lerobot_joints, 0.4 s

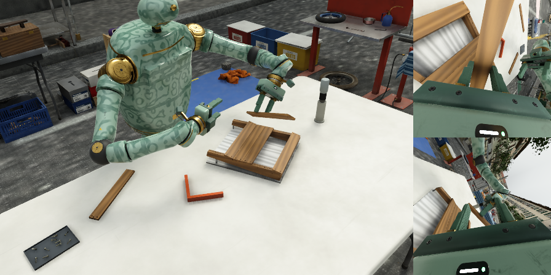R joints 44 49 -41 113 151 -54 42, 449 -73 241, 0 100 0, 18 0 98, 56. L joints 76 35 -58 88 126 -84 34, 562 67 187, 0 -74 -67, -55 -56 62, 38. Torso joints 250. Base. Camera 1123 -991 893, -52 64 -57, 80 59 -6
{"right_j1.pos": 44.3, "right_j2.pos": 48.8, "right_j3.pos": -40.8, "right_j4.pos": 112.8, "right_j5.pos": 150.7, "right_j6.pos": -54.2, "right_j7.pos": 41.5, "right_grip.pos": 51, "left_j1.pos": 75.8, "left_j2.pos": 34.8, "left_j3.pos": -58.1, "left_j4.pos": 88.3, "left_j5.pos": 125.6, "left_j6.pos": -83.6, "left_j7.pos": 34.2, "left_grip.pos": 34, "t1.pos": 250.1, "forward.pos": 0.0, "left.pos": 0.0, "turn_left.pos": 0.0}

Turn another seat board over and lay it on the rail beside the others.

{"right_j1.pos": 44.3, "right_j2.pos": 48.8, "right_j3.pos": -40.8, "right_j4.pos": 112.8, "right_j5.pos": 150.7, "right_j6.pos": -54.2, "right_j7.pos": 41.6, "right_grip.pos": 51, "left_j1.pos": 84.4, "left_j2.pos": 26.9, "left_j3.pos": -66.6, "left_j4.pos": 78.3, "left_j5.pos": 118.8, "left_j6.pos": -101.2, "left_j7.pos": 21.5, "left_grip.pos": 27, "t1.pos": 250.1, "forward.pos": 0.0, "left.pos": 0.0, "turn_left.pos": 0.0}
